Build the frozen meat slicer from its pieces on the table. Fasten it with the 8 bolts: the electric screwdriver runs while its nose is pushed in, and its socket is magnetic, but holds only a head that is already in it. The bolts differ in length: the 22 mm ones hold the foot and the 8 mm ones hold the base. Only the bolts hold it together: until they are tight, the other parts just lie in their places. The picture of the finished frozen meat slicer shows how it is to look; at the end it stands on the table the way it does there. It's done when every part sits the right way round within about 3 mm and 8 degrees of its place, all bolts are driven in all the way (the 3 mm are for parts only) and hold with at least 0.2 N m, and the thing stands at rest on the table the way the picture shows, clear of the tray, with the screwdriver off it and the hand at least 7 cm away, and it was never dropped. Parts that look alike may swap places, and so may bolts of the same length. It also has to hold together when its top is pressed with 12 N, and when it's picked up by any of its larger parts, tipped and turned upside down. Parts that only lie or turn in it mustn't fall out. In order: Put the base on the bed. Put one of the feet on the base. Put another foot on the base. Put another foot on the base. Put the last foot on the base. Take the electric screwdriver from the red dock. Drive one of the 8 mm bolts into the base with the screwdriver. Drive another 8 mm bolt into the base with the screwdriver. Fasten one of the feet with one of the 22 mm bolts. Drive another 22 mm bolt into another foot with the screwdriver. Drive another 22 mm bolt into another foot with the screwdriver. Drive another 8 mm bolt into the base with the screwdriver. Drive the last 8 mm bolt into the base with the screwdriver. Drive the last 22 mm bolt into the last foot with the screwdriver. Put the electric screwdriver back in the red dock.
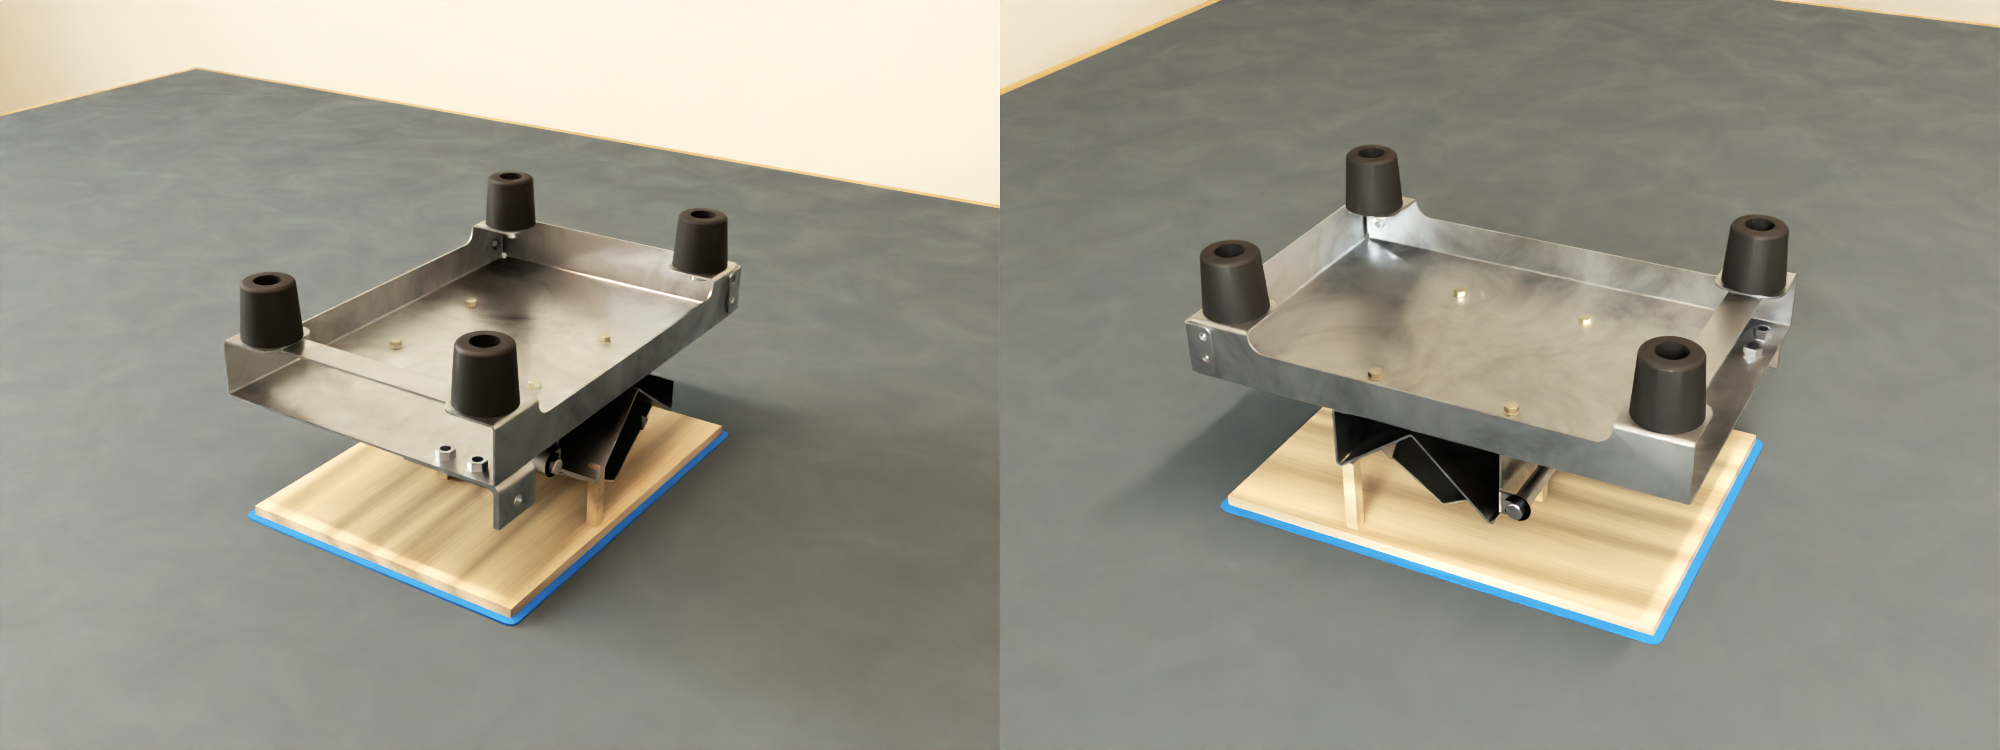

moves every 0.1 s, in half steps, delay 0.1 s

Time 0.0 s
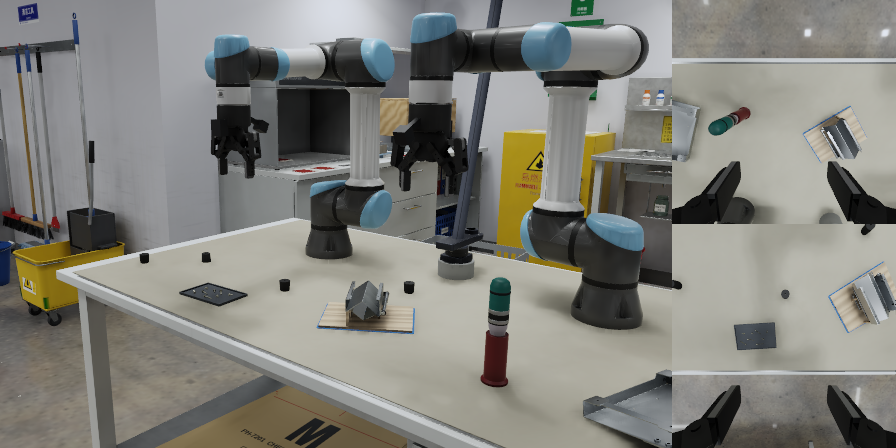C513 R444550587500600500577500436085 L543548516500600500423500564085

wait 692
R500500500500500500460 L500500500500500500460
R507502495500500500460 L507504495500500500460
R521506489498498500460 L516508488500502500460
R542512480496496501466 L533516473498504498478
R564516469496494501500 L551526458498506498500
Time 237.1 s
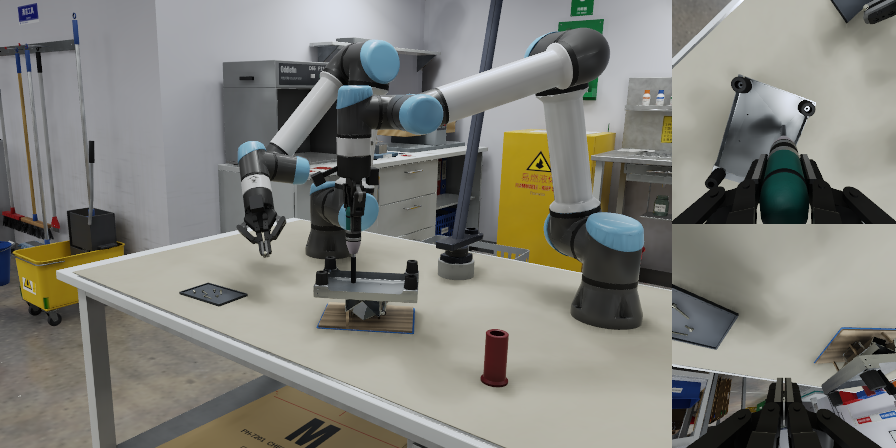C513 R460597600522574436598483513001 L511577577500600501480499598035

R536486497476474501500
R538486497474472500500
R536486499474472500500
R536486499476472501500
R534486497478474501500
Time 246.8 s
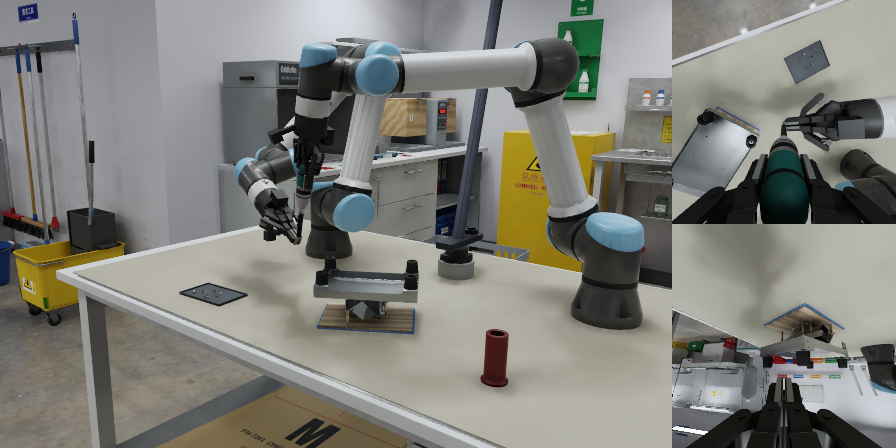C513 R477590599551547428582500557002 L483554590488598518463479590035

L500502500497532507500
hold
R500498500
hold
hold
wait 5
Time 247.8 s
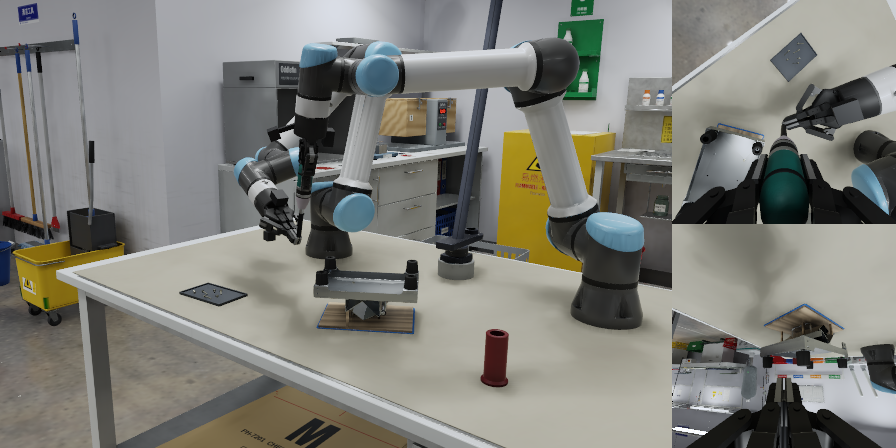C513 R477590599551547428582500557001 L483554590488598518481480596035

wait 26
R500500500500500500514
R500500500500500500503
hold
hold
L500494500
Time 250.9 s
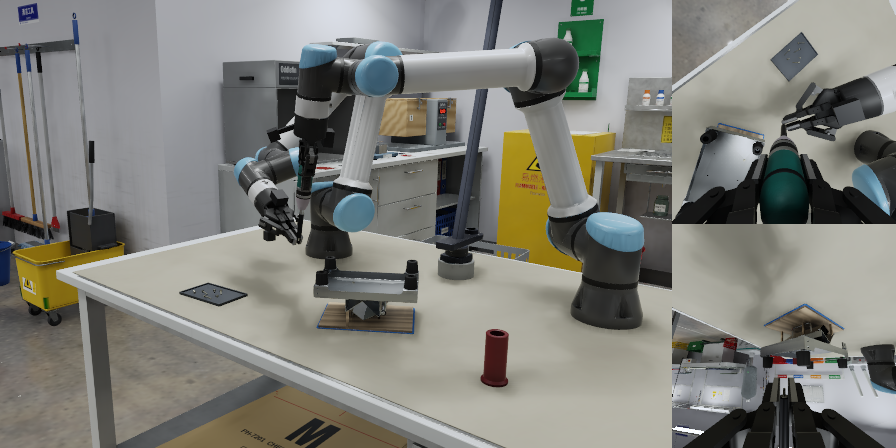C513 R477590599551547428582500557008 L483555590488598518481480596035

L502490498
R498498502 L509482491498500500500
R495496507 L521472479498500498500
R488494514502500502500 L536466467495500497500
R475490526505498505500 L550466452493500495500
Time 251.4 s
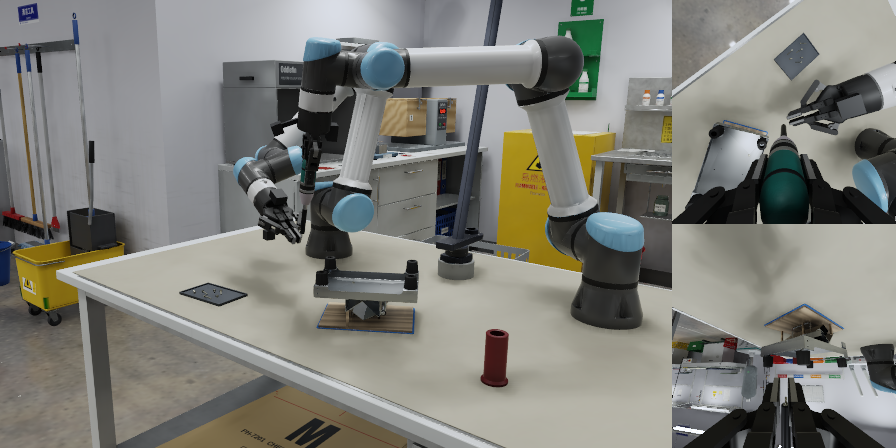C513 R475589601550547428582500557008 L487549586489598516481482597035

R460488532511498508500 L563474443493500495500
R444492530520498515500 L568488440493500495500
R431502526527496520500 L572504439491500493500
R426510521529496522500 L572520439491500493500
R425518511529496522500 L568532442491500493500
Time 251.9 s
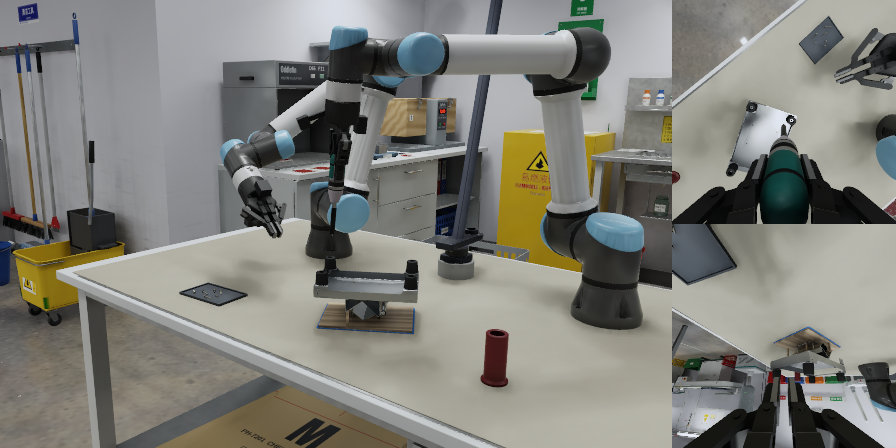C513 R460588608544566439580501559008 L506548570493599509481489598035

R424524505530496524500 L565542444493500493500
R425530499532496524500 L559550449491500493500
R426534492532496526500 L554560454491500493500
R430538488530498526500 L543560464491500495500
R431542486530498524500 L533558475495500495500
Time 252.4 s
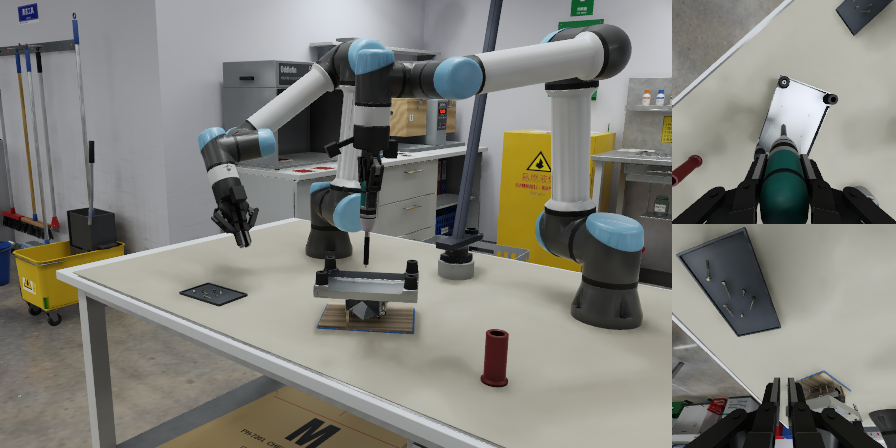C513 R440596607530588462578501563008 L521563557498600503480497598035

R435548485530498524500 L522544485495500497500
R439554486530498526500 L511526492
R444560488530496526500 L506510497
R448562491530496526500 L502502500
R457560494525498523500
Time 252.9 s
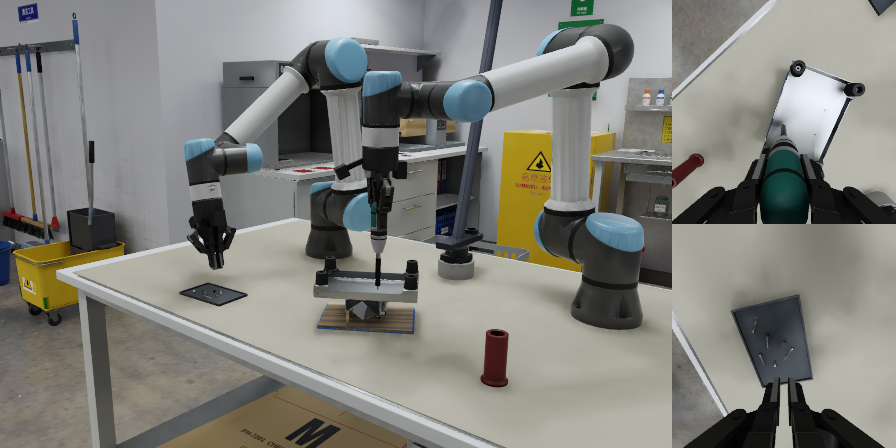C513 R425609604513598486575500566008 L524570555500600501480499598035

R469556496521498519500
R482544499514498514500
R492528499507500509500
R498514498
R500506500
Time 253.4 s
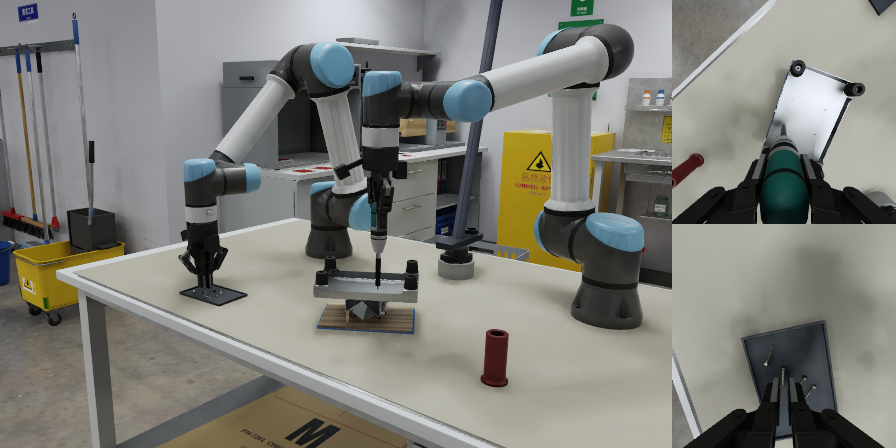C513 R419621604501600500575500567008 L524570555500600501480499598035

hold
hold
hold
hold
hold
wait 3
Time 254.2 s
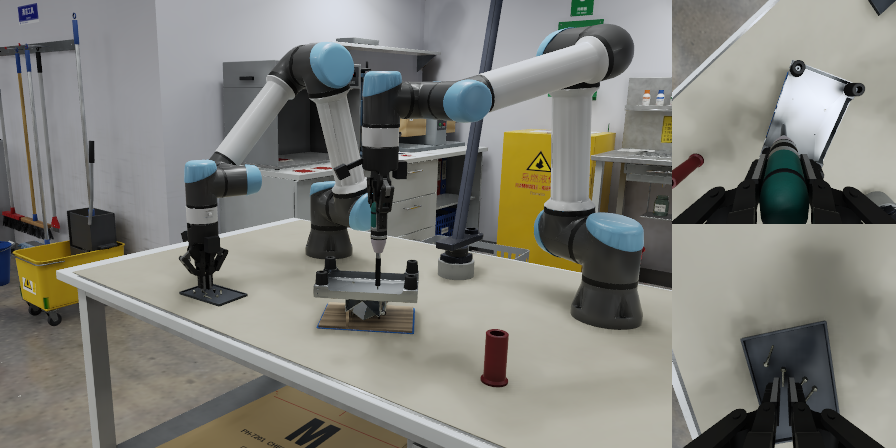C513 R419621604500600500575500566008 L524570555500600501480499598035

hold
hold
hold
hold
hold
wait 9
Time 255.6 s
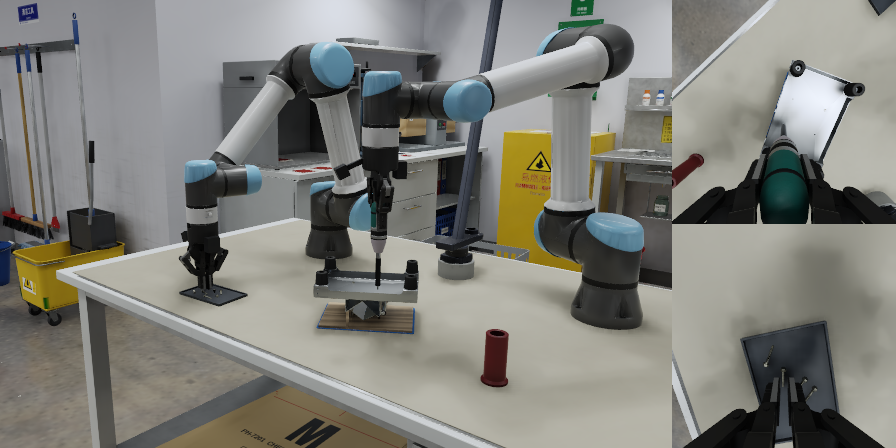C513 R419621604500600500575500566008 L524570555500600501480499598035

hold
hold
hold
hold
hold
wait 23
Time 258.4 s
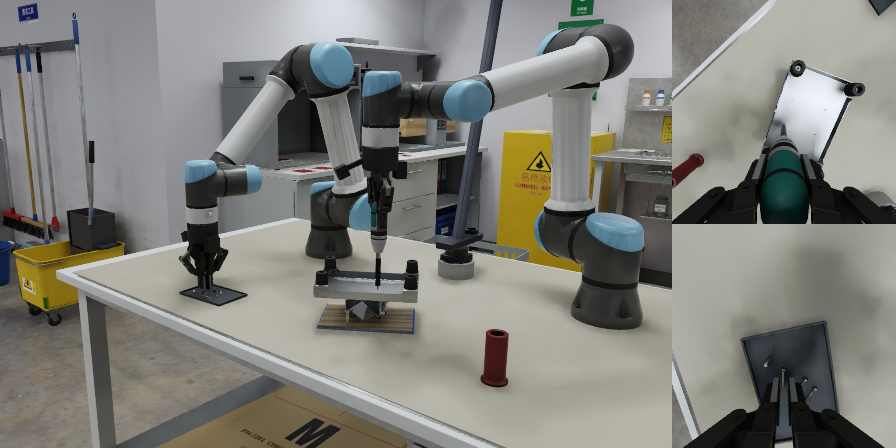C513 R419621604500600500575500566008 L524570555500600501480499598035

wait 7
L500500500
R500504500 L500504500
R500510500 L502510500
R500514498 L502510500
R500512498 L502510502
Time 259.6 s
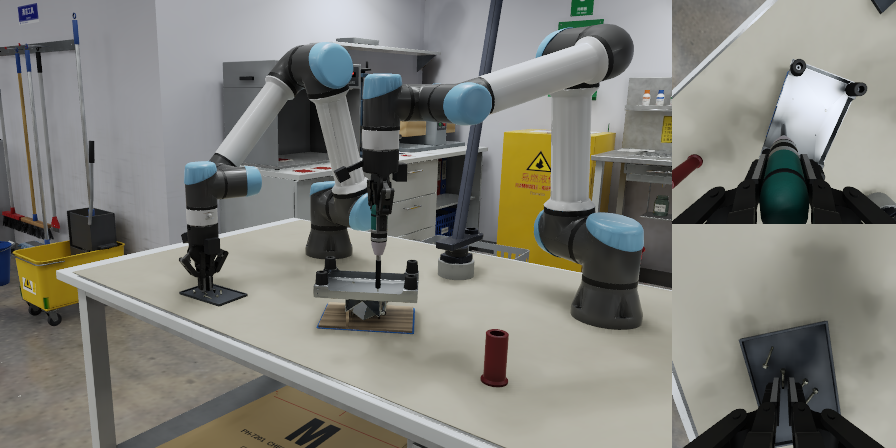C513 R419622604500600500575500566008 L525572555500600501480499598035

R500508498 L502508502
L502506500
R500502500
R500504500 L500500500
L500502500
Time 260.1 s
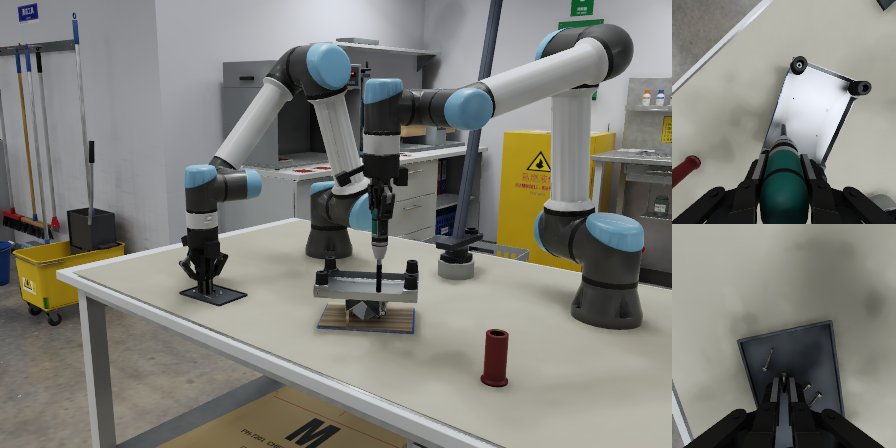C513 R419624603500600500575500566008 L525574555500600501480499598035

hold
L498502500
L498504500
hold
R500504500
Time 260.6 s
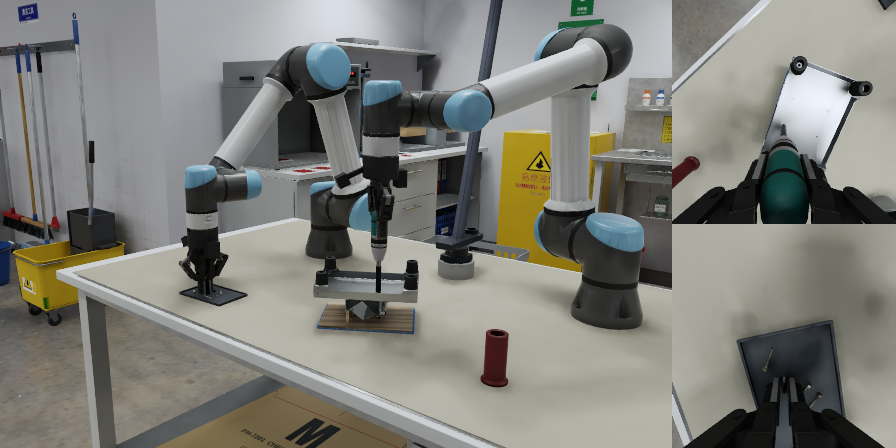C513 R419624603500600500575500566008 L525575555500600501480499598035

hold
hold
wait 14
R500504500500500500495 L500500500
L500502500
L500506502
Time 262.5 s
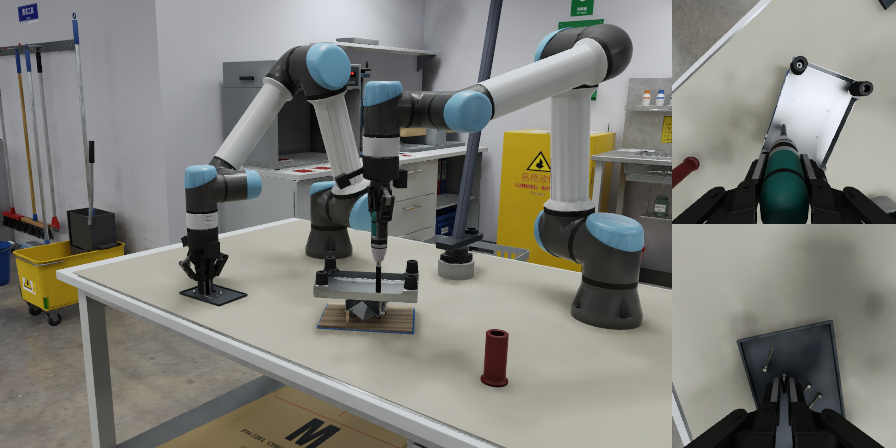C513 R419624603500600500575500566002 L525575555500600501480499598035

L502510502
R500500502 L502514500
R500494502
R500486500502504500500 L500508500
R502476500504508499500
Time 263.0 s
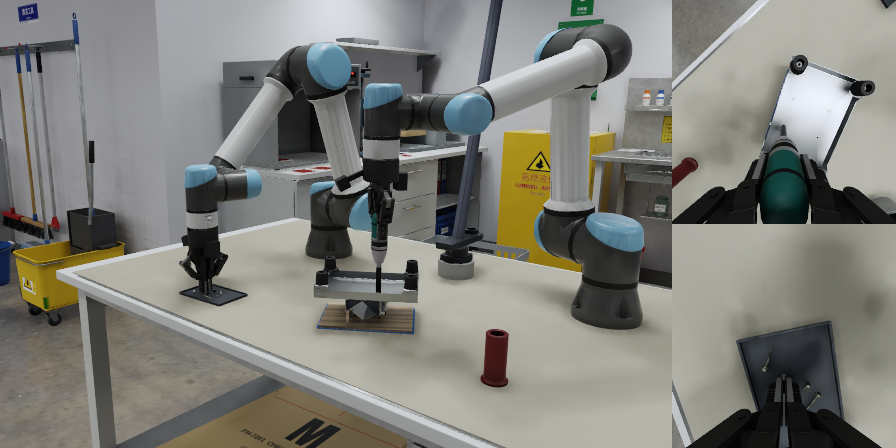C513 R419623604500600500576500566002 L525576555500600501480499598035

R506470499510514497500 L500508500
R512468498513520494500 L500508500
R518468497517526492500
R522468499519530491500
R522470499521532491500 L500508500
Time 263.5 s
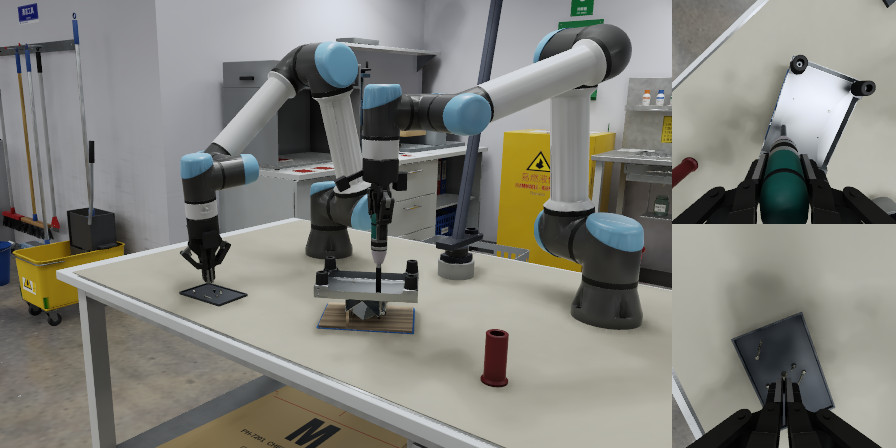C513 R422615604505599511586490551002 L525576555500600501480499598035

R524472497521530491500 L502508500
R526474496521532491500
R528476496521532491500
R528478496521532491500
R530480496521532489500
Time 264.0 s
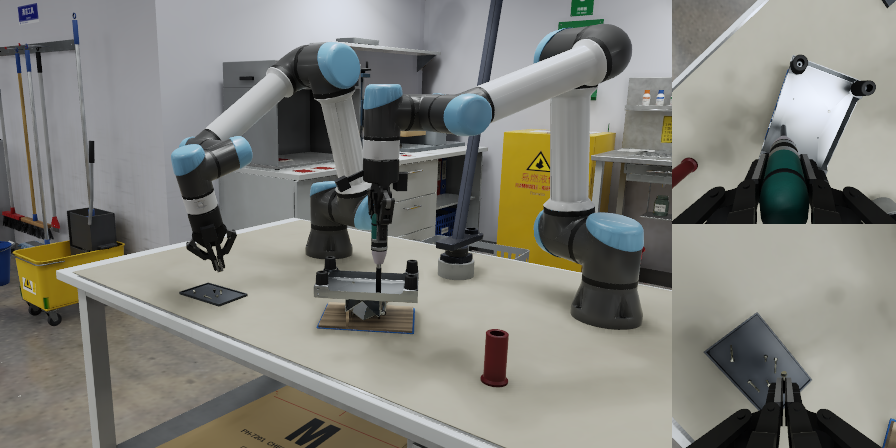C513 R430607603519594527596476517002 L525576555500600501480499598035

R532482495519532489500
R532482495521530491500 L500508500
R532484495521530491500
R532486495521532491500 L500508502
R532486495519532491500 L502508502
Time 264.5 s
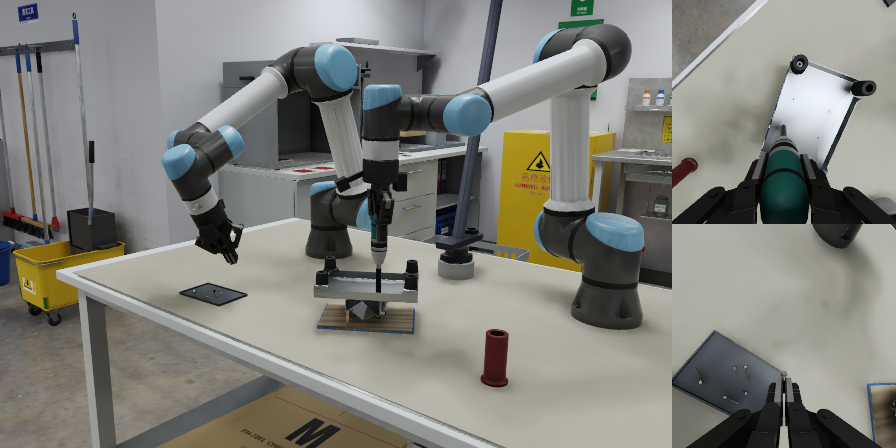C513 R439603602535586536594469484002 L525576555500600501480499598035

R534486495519532489500
R536486495519532489500 L500508500
R536488495521532491500
R536488495521532491500 L500508500
R533488493519532489500
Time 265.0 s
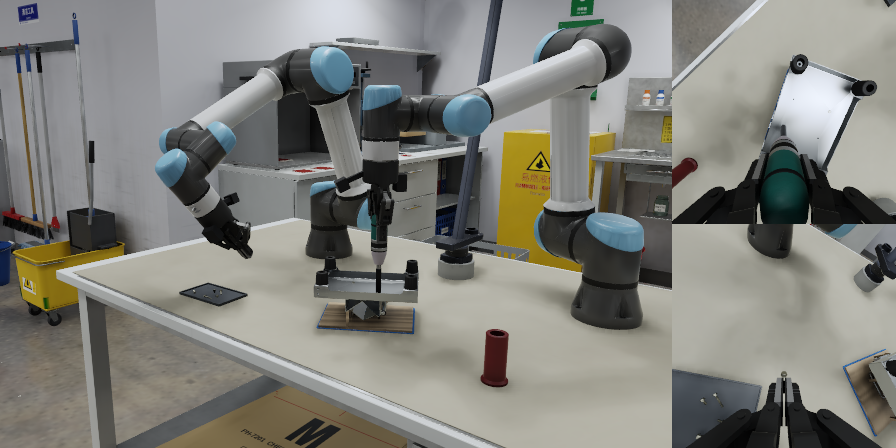C513 R448599600552576538581468451002 L525577555500600501480499598035

R533486493519532491500
R535488493519532491500
R535490493519532491500
R534490495519532489500
R534490495519532491500
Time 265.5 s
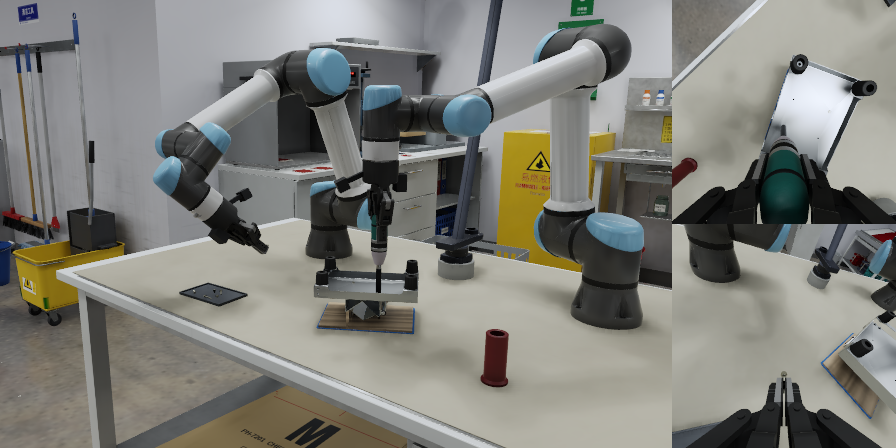C513 R458595599568565533561474425002 L525577555500600501480499598035

R534490495519532491500
R536490495519532491500
R534490495519532491500
R536490495519532491500
R535490493519532491500
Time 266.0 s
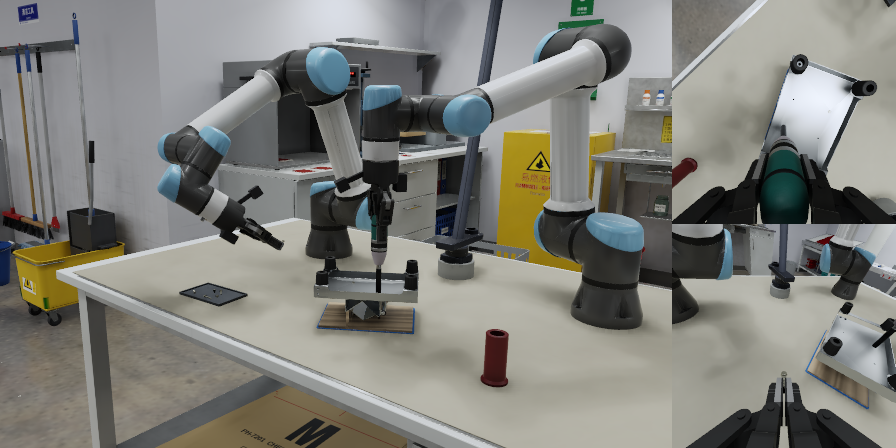C513 R468593597581554521533487407002 L525577555500600501480499598035

R533490493519530491500
R531490493517528492500
R525492494513524494500
R516494496510516497500
R508496499506508497500
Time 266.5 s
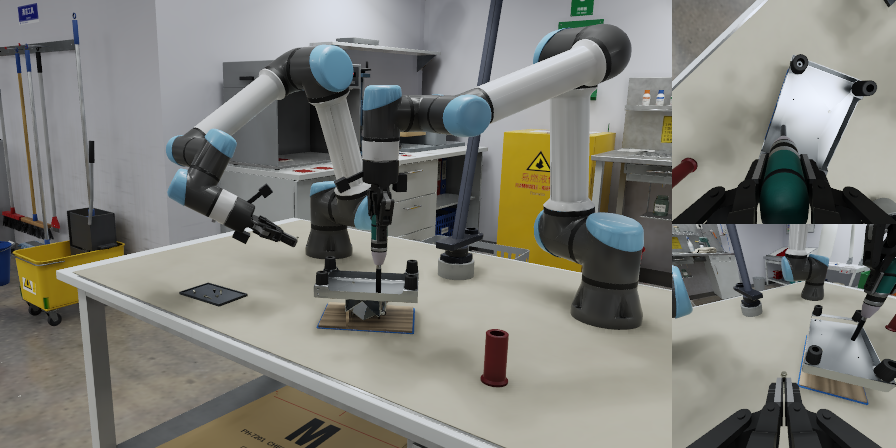C513 R475590596588547509511500401002 L525577555500600501480499598035

hold
hold
hold
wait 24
L502504500
L500498500
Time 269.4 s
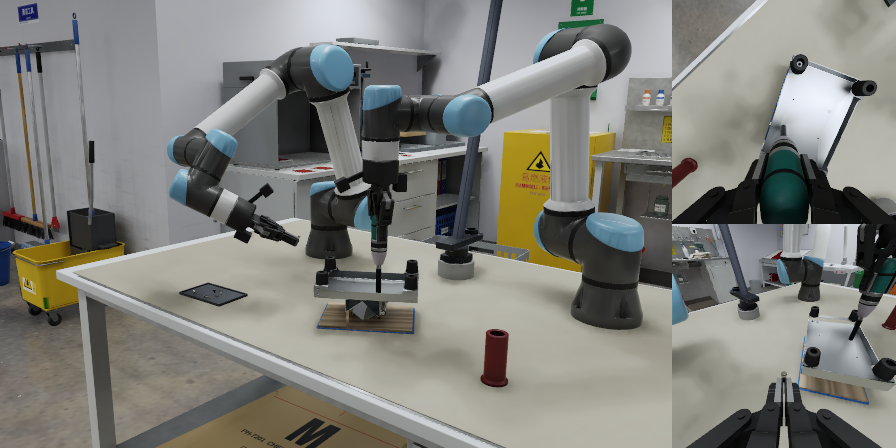C513 R475590596588546509510500400002 L525577555500600501480499598035

L498482502500498502500
L495462509501494504500
L487438522501486510500
L477426536504478512500
L469424549504474516500
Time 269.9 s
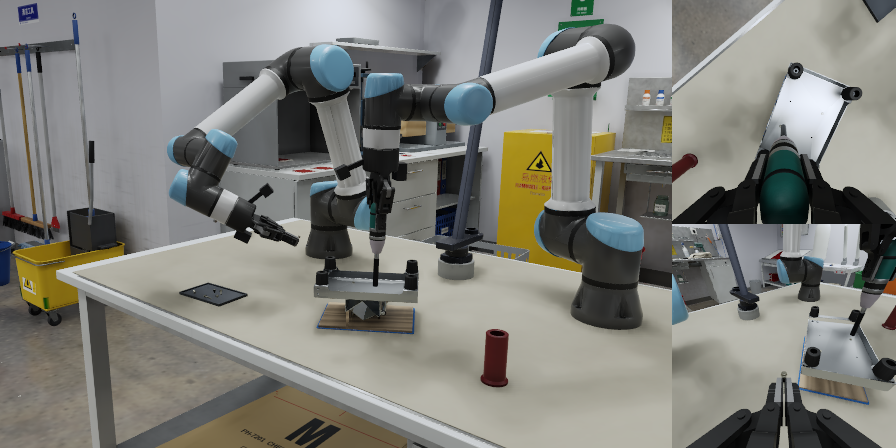C513 R475590596588546509510500400002 L523567558495600501473498596035

L464426560505472518500
L459436568505472518500
L454444573505472520500
L450454578505470520500
L450464578505470520500
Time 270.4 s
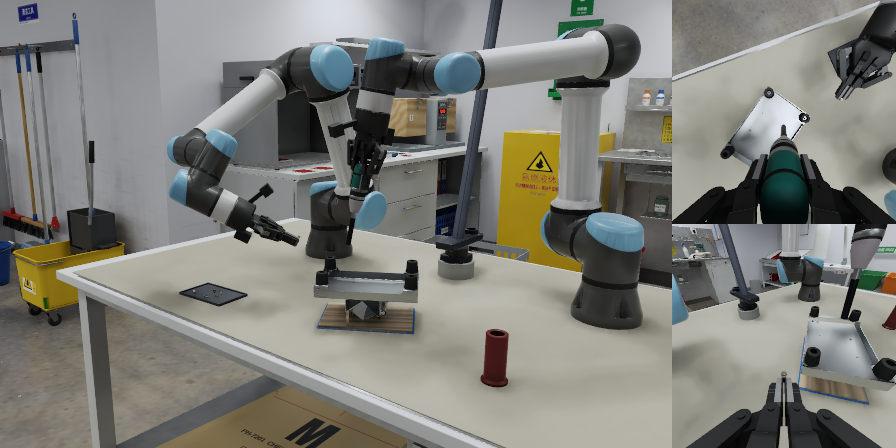C513 R475590596588546509510500400002 L512549576479598501449488585035

L446482576505472520500
L441500571505472520500
L444518561505474518500
L450526544504480514500
L465524525503486510500
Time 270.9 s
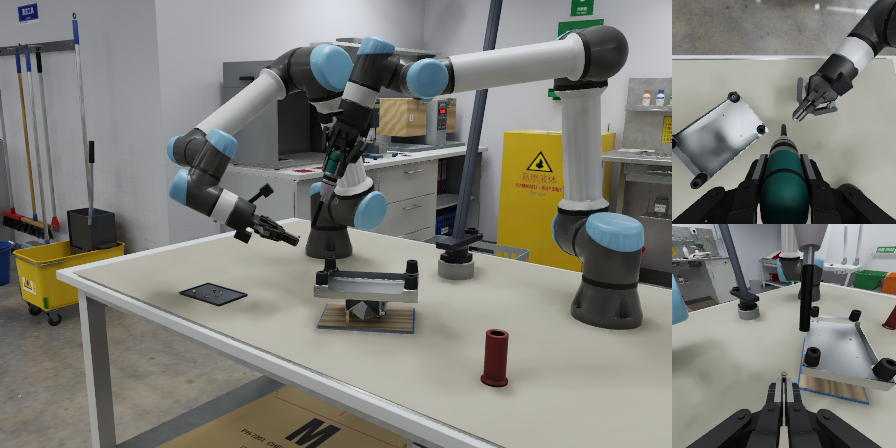C513 R475590596588546509510500400002 L497548595464593497432476569035

L481518511
L492508503501498504500
hold
hold
hold
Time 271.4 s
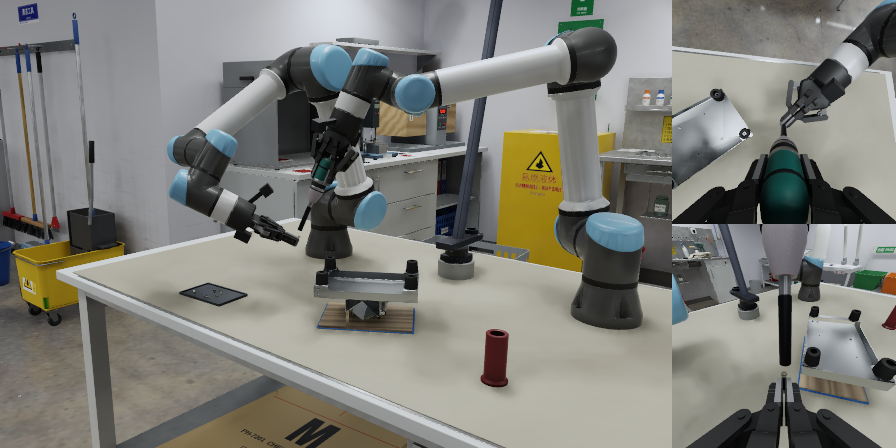C513 R475590596588546509509500400002 L493552597461592496429473565035

hold
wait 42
L500502500
L500506500
L500508502
L500508502
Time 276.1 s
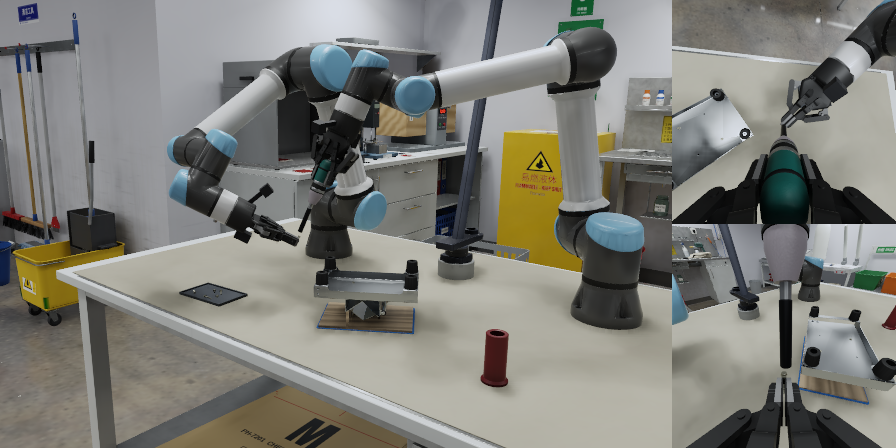C513 R475590596588546509510500400002 L493553597461592496429473565035

L500508502
L500506502
L500504502502496500500
L500504500506486501500
L500502498510478503500
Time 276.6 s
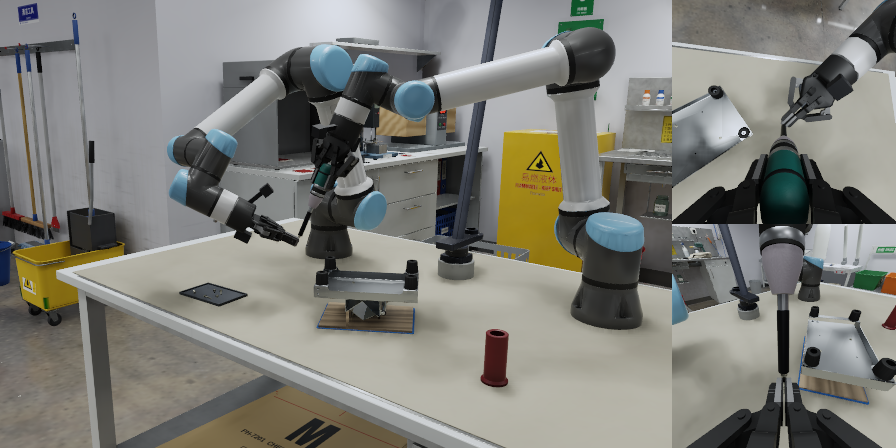C513 R475590596588546509510500400002 L493555598461592496428472563035

L500500498512474502500
L500500498512470500500
L498500500512470500500
L498500500510472501500
L498500500510476501500
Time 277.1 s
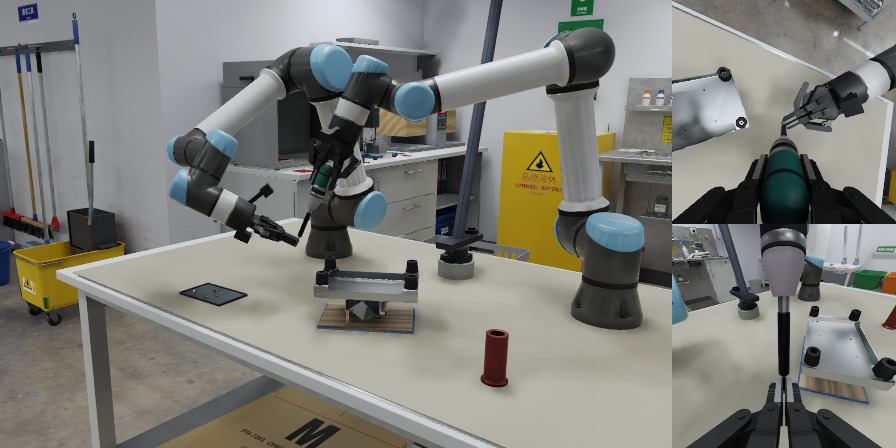C513 R475590596588546509510500400002 L493556597461592496415465539035

L500502500508480501500
L500502500508482501500
L500502500508482501500
L500502498508480501500
R500498500 L498502498508480501500
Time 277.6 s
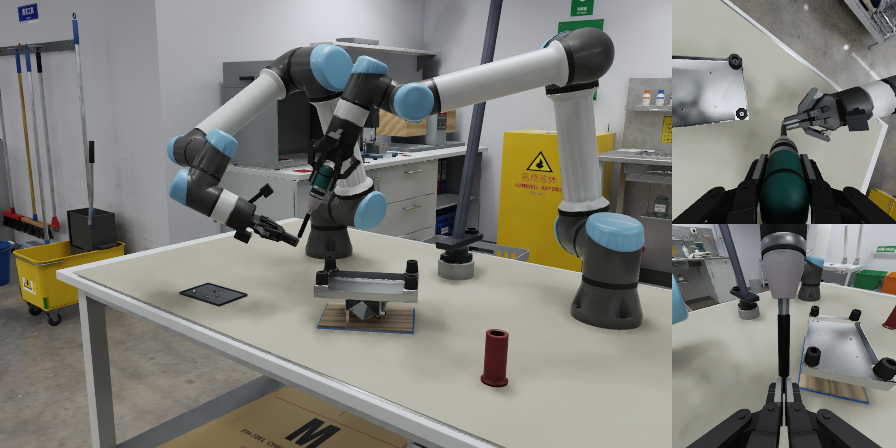C513 R475590596588547509510500400001 L492556597461592496409462519035

L498502498508482501500
L496504501502492502500
L496502503490518499500
L496502503482542499500
L498502502478554499500
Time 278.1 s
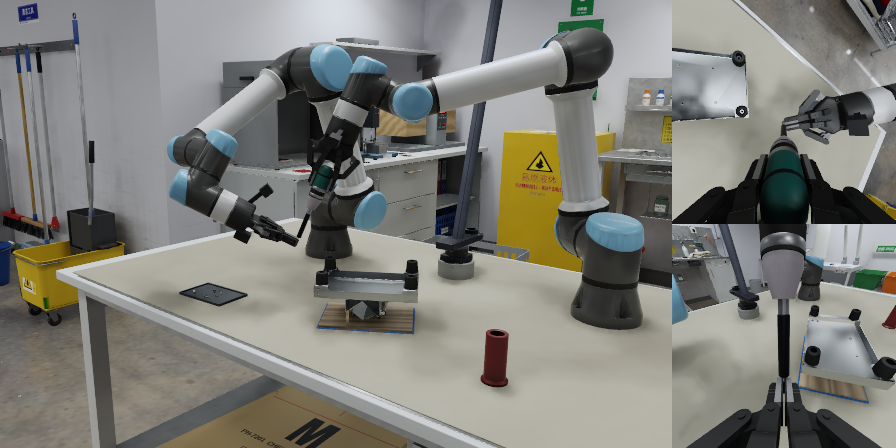C513 R475590596588547509510500400001 L492556597461592496409463519035

L500502502476556499500
L500502500476556499500
L500502498477558497500
L498502500477556497500
L498502500475556497500
